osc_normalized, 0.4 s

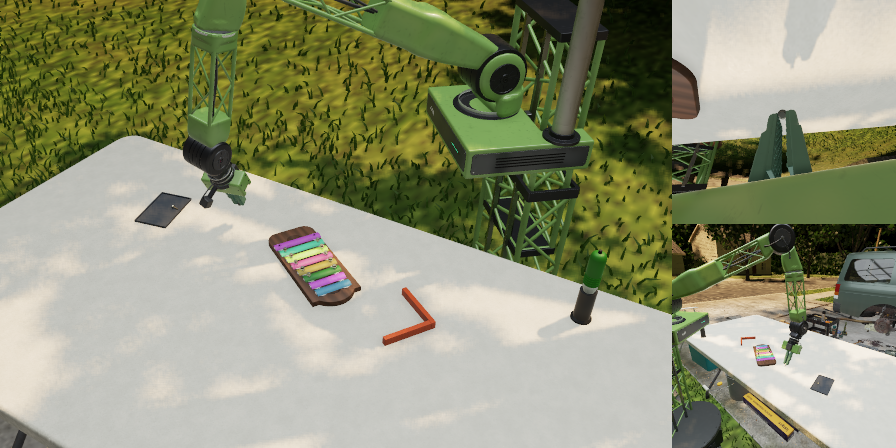R 718 -3 63, -29 -38 -88, 85 -52 -6, 8. Base. Camera 732 1566 1123, -14 -80 -59, -99 17 1

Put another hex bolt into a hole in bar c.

[-0.193, 0.131, 0.009, 0.203, -0.008, 0.409, 1.00, 0.000, 0.000, 0.000]
